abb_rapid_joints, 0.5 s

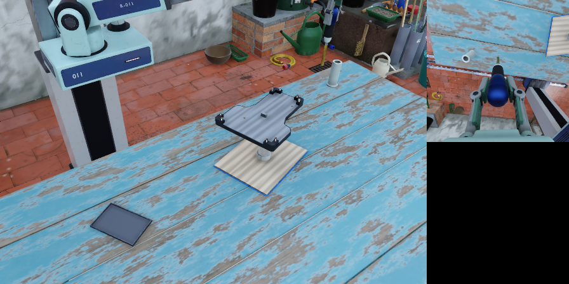R joints -60 101 223 223 1 -102 48, 489 768 348, -2 -1 -100, 21 -98 1, 34. Torso joints 665. Base. Camera 1347 -303 878, -64 42 -65, 55 83 0
MoveAbsJ [-60.1,101.5,222.7,222.7,0.5,-102.4,47.8], vmax, fine, tool0;
g_MoveTo 34.2;
Set_torso [665.0];
Set_base [0.0,0.0,0.0];

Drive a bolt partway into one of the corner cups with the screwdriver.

MoveAbsJ [-53.7,104.3,183.4,183.4,0.4,-105.4,40.8], vmax, fine, tool0;
g_MoveTo 0.1;
